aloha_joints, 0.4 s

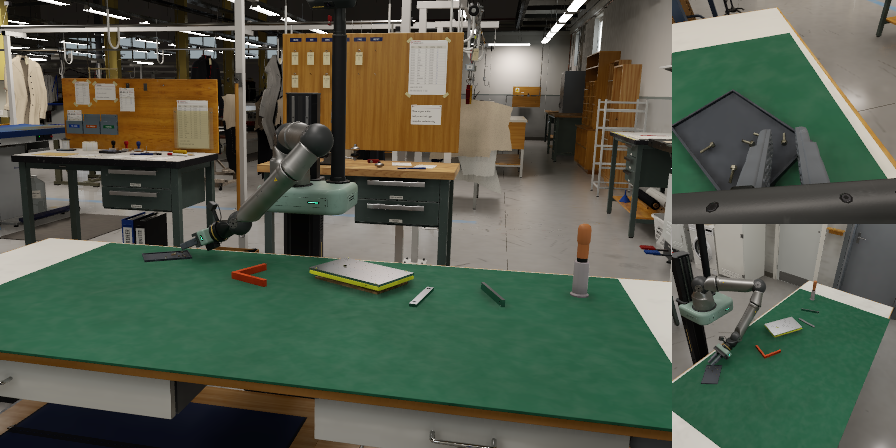R joints -34 82 -41 123 -56 21 -7, 345 -257 32, -15 -90 -41, -99 17 -1, 21. Torso joints 575. Base. Camera 2292 728 532, -95 -24 -20, -24 97 1
[-0.590, 1.433, -0.713, 2.149, -0.977, 0.361, -0.126, 0.19, 0.575, 0.000, 0.000, 0.000]

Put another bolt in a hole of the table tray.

[-0.592, 1.434, -0.713, 2.150, -0.977, 0.358, -0.125, 0.16, 0.575, 0.000, 0.000, 0.000]
